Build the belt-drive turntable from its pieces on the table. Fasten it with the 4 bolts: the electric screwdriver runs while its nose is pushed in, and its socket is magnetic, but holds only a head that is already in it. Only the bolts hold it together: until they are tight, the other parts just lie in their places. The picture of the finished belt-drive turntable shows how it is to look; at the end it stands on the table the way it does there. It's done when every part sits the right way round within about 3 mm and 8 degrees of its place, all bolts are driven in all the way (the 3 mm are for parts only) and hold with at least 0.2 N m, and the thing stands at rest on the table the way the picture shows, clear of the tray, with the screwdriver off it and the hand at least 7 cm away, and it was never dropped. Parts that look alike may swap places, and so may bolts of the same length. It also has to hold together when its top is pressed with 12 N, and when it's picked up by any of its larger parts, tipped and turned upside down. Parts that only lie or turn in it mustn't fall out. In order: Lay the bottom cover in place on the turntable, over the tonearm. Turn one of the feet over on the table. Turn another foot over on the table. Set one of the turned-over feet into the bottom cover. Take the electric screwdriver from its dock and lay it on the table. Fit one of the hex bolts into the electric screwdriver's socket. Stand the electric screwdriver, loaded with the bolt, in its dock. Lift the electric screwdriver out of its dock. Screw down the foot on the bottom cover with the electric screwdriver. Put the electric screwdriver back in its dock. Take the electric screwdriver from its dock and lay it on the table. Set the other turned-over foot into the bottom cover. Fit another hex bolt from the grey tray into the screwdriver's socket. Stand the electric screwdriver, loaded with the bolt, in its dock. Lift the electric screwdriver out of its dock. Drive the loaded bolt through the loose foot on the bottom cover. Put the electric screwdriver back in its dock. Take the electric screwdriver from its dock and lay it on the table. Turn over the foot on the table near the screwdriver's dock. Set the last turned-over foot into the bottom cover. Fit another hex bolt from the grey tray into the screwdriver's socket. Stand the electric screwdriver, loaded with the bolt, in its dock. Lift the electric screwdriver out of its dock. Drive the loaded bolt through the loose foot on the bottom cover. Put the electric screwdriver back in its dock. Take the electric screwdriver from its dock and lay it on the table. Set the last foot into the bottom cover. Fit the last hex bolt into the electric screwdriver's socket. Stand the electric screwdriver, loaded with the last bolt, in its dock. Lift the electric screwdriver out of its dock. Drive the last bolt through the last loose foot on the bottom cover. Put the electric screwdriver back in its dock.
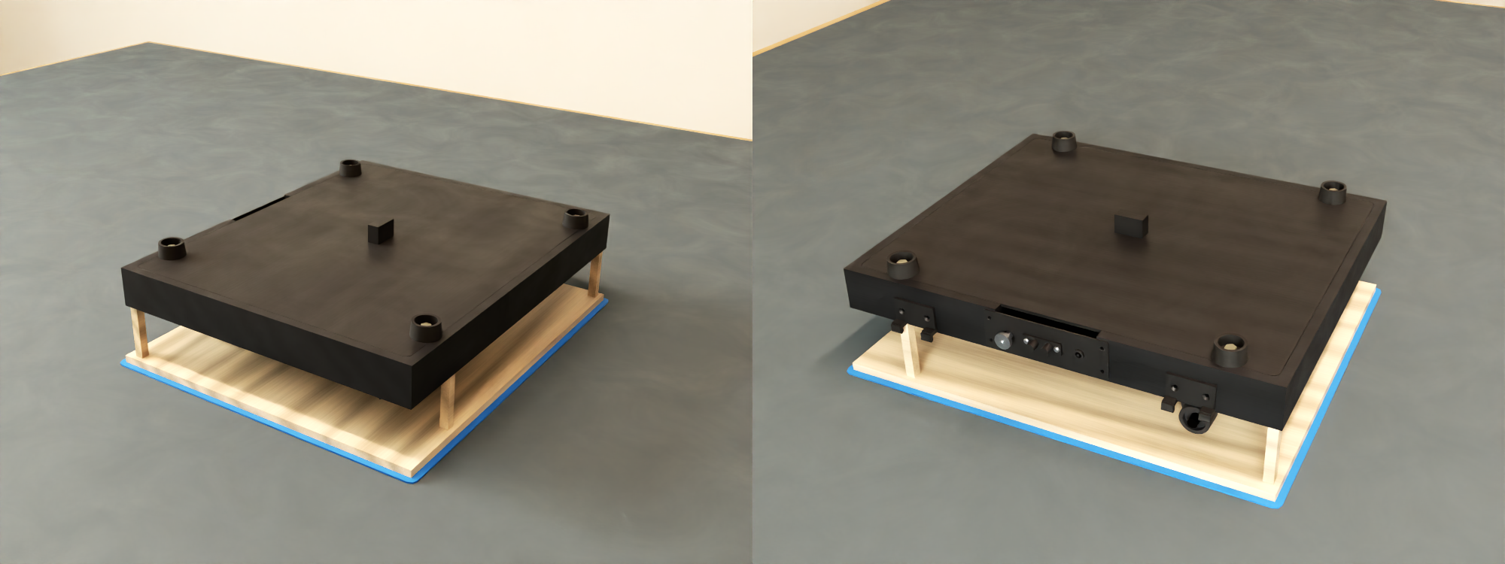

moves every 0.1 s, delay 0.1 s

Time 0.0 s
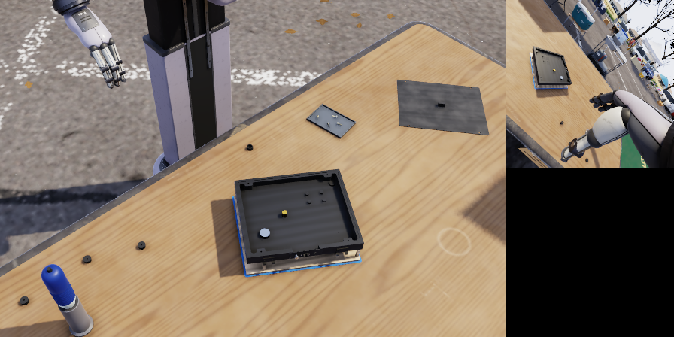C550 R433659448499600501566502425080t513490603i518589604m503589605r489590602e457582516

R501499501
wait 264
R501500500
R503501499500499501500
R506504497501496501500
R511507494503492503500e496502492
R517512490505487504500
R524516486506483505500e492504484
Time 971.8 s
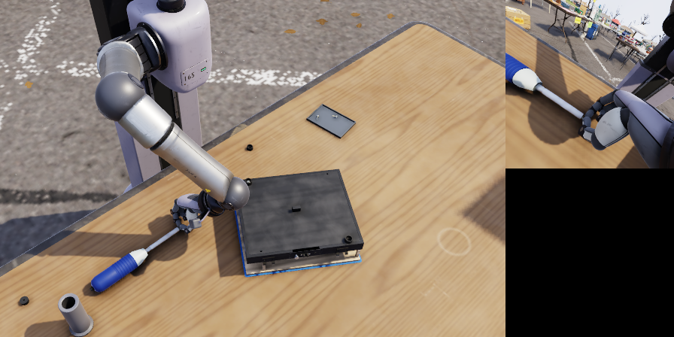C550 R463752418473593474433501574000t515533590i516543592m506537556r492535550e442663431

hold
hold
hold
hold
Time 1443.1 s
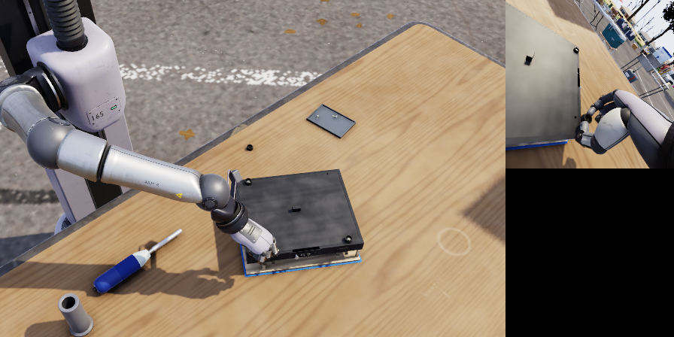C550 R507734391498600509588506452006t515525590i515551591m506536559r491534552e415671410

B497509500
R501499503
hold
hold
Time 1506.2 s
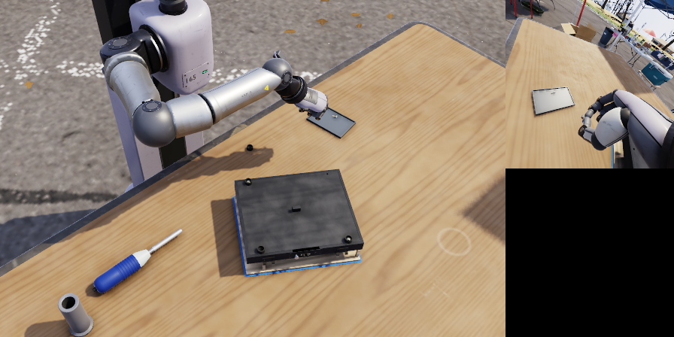C550 R540725486497595530599506491000t515533591i516544592m506537555r491535550e456680431

hold
Rt500503499i500496498
hold
hold
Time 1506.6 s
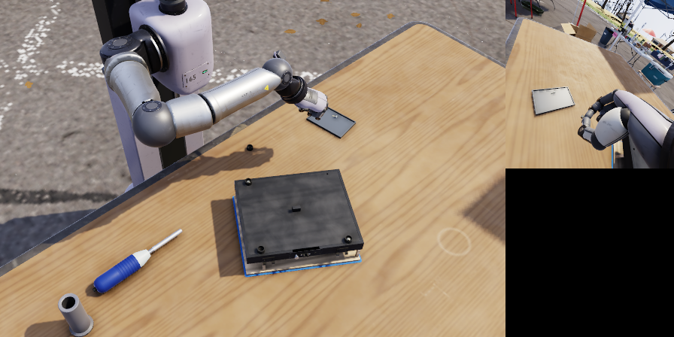C550 R540725486497595530599506491000t515532591i516543591m506537555r491535550e456680431

Ri501497498
Rt500503498
hold
R499500500500499500500
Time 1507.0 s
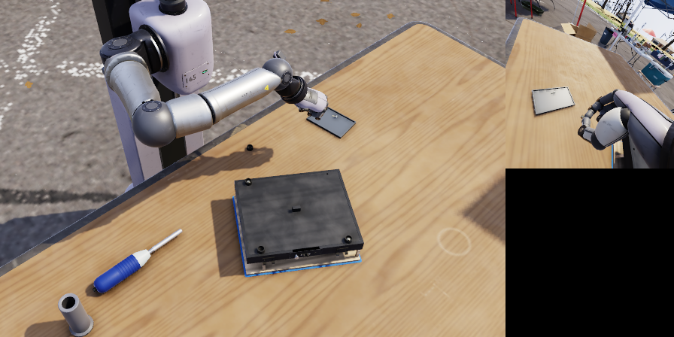C550 R540725486497595530599506491000t515532591i517543591m506537555r491535550e456680431

R495500497500497500500
R488500493500493500500
R479499487501488499500
R471499482501483499500
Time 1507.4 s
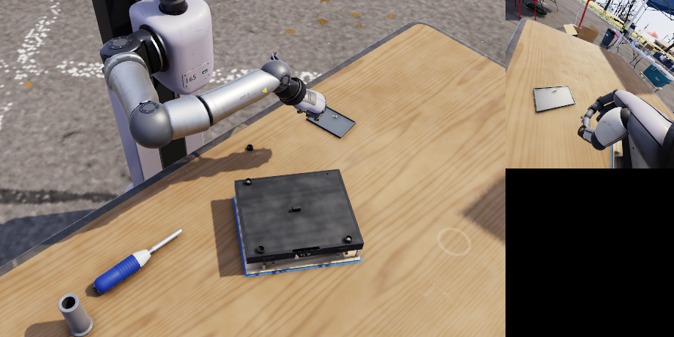C550 R538725484496595530600506497000t515532591i517543591m506537555r491535550e453681429

R464499477502478499500e459518487
R459499473502475499500
R456498471502473499500
R455497470501473499500t500504498
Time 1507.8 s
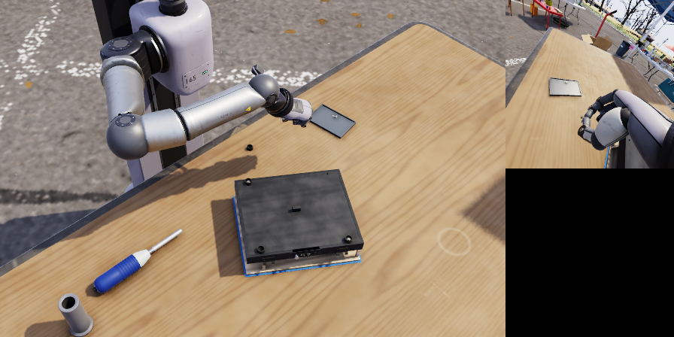C550 R526725476489595530598505520000t515532591i517543591m506537555r491535550e440686425

R455498471501473499500
R455498472502473499500e465517498
R456499472502472499500
R456499471502472499500
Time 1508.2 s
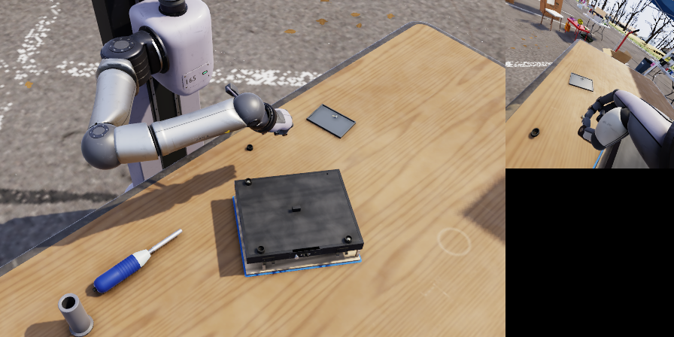C550 R512724467483595527588503547000t515532591i517543591m506537555r491535550e428691424

R457498469502472500500
R458498467501472500500
R460500464501472501500e487507501
R462501462501472501500
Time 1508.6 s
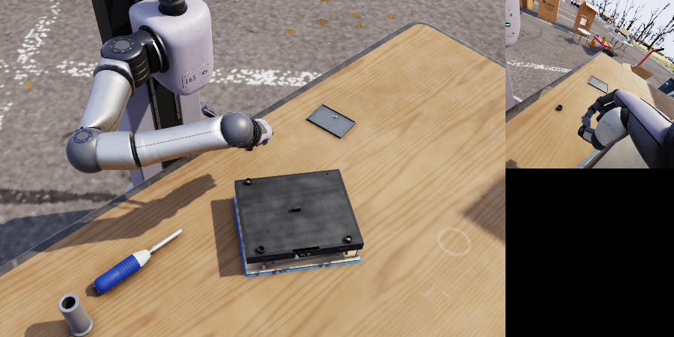C550 R499724457476594523571501570000t515533591i517543591m506537555r491535550e421693425

R464502460501472502500
R465502459501472502500
R465502458501472502500
R466501458500473502500
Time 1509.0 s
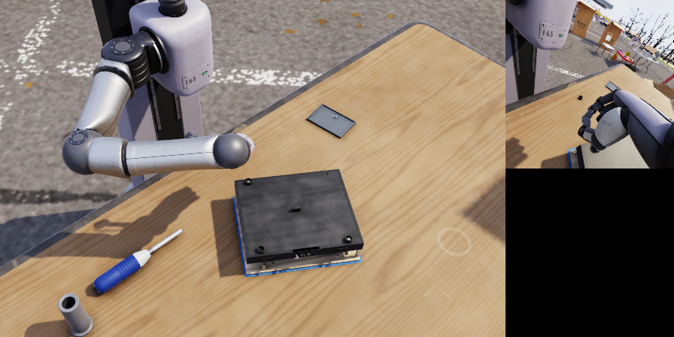C550 R489725444469594516549501587000t515533591i517543591m506537555r491535550e420695425

R468501461500474502500
R471501465500477502500
R477500473500481502500e502492500
R482500480500486502500
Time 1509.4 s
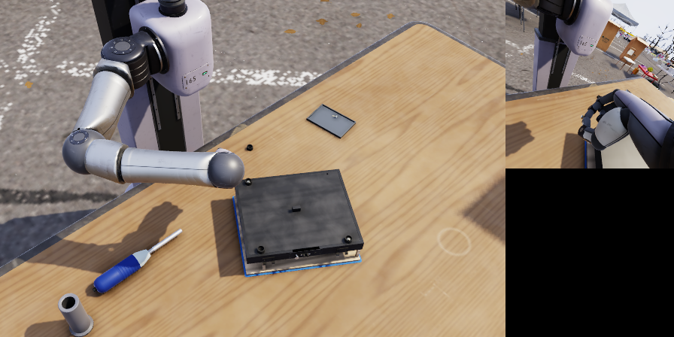C550 R479726433465593509526500597000t515533591i517543591m506537555r491535550e421694425

hold
R495500495
hold
Rt501504498
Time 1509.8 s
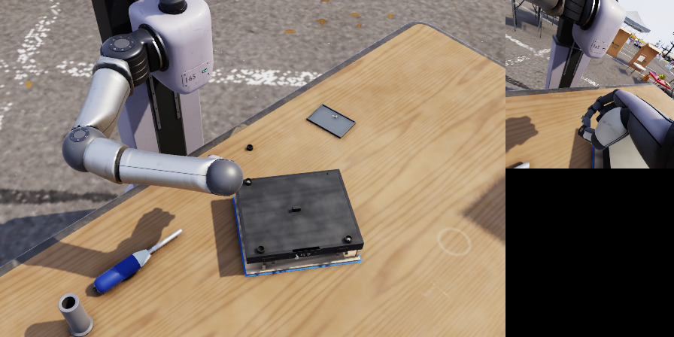C550 R477726429464593507519500598000t515533591i517543591m506537555r491535550e421692425

hold
hold
hold
Ri500498499
hold
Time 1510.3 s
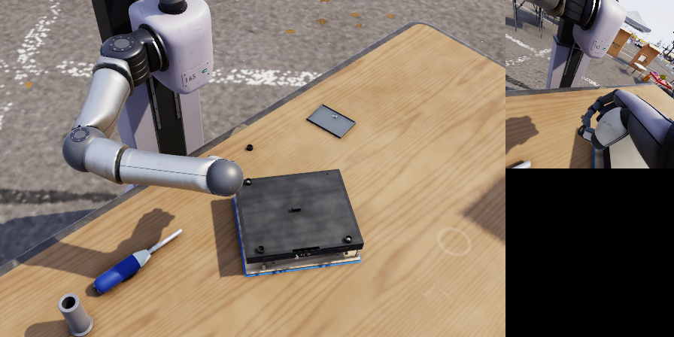C550 R477726429463593506518501598000t515533591i517543591m506537555r491535550e421692425

hold
Re499495500
Re499487501
Re499478501
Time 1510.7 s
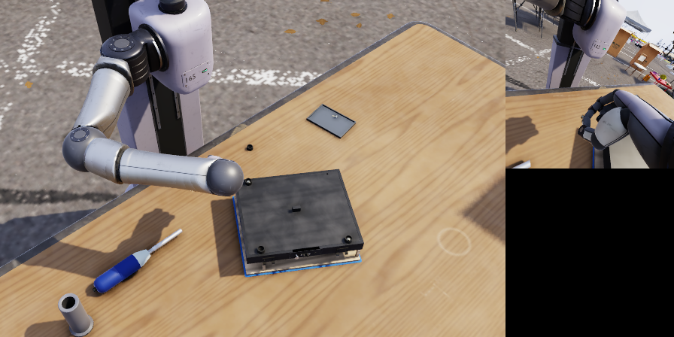C550 R477725429463593506518501598000t515533591i516543592m506537555r491535550e421691425

Re500472502
Re501470504
Re502469505
Re504469507
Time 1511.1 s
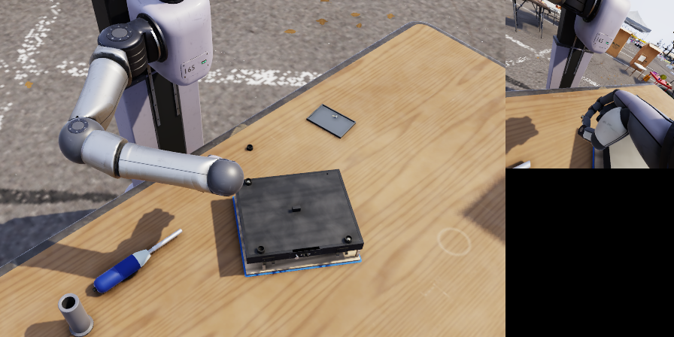C550 R477725429463593506518500598000t515533591i516543592m506537555r491535550e421683425

Re506468509
Re508467512
Re511466515
Re515458519
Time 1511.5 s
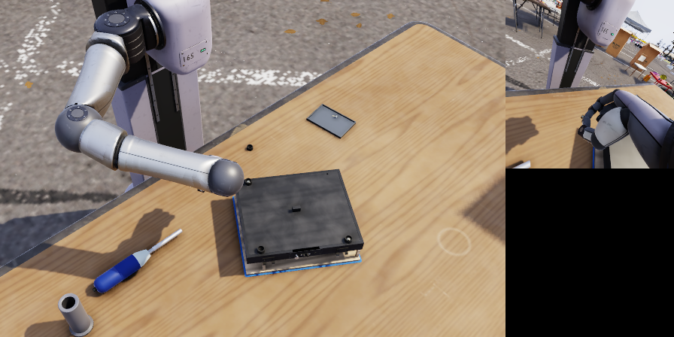C550 R477726429463593506518501598000t515533591i516543592m506537555r491535550e421677425

Re518453521
Re518452522
Re518452522
Re518452522
Re519452522
Re519452522
Re519452522
Rt500504498e519452522
Re519452522
Re519452522
Re519452522
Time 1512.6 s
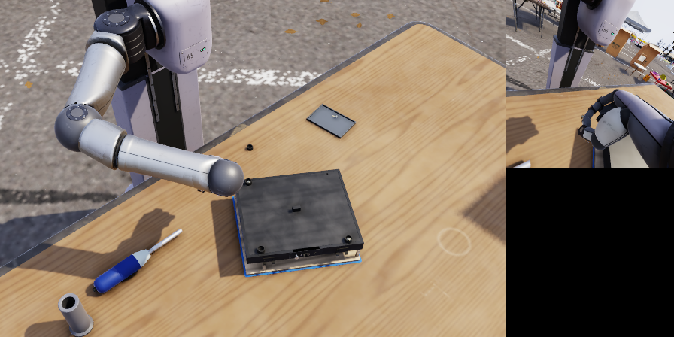C550 R477726429463593506518501598000t515533591i516543592m506537555r491535550e421677425

Re519452522
R499500500499499500500
R499501499499496500500
R497504498500493500500
R496506496500489500500
R493509494500485500500
